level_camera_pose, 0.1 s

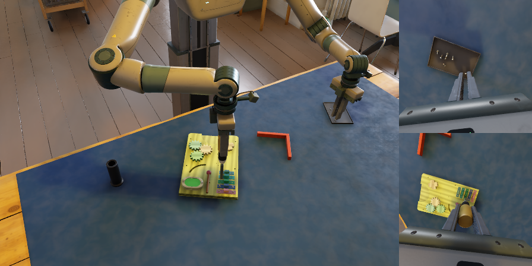R 74 778 736, 1 100 -1, 4 -1 -100, 34. L 599 943 1089, -1 100 0, 47 0 -88, 12. Base. Camera 1736, 0 69 72, 100 0 0
R519694434501600499504499400034 L650736522499600500547500412012 B500500500

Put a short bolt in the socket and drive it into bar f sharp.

R518695434501600499504499400000 L650737522500600499548500412012
